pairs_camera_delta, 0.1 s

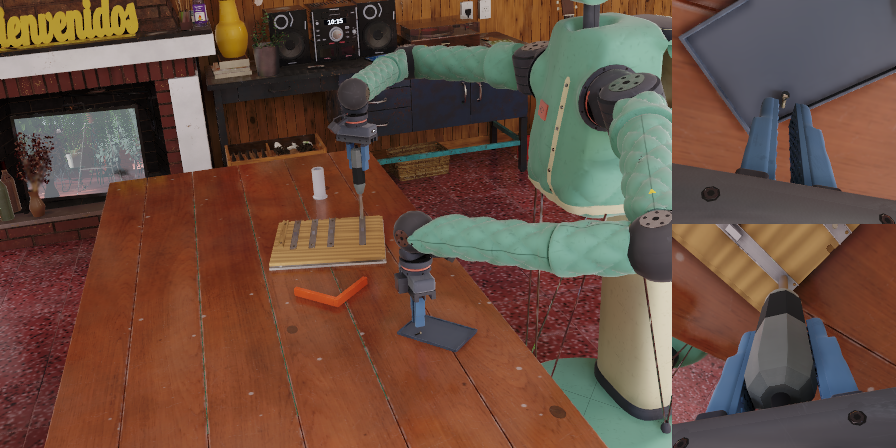R 66 -170 2199, 8 92 39, -82 -16 54, 34. L 179 207 1664, 8 92 39, 22 37 -90, 10. Camera 1659, -8 -92 -39

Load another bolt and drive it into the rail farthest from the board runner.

R: position x=+0 y=+3 z=+1 rotation rx=+0.0 ry=+0.0 rz=+0.1 grip=-34 | L: position x=+0 y=+0 z=+0
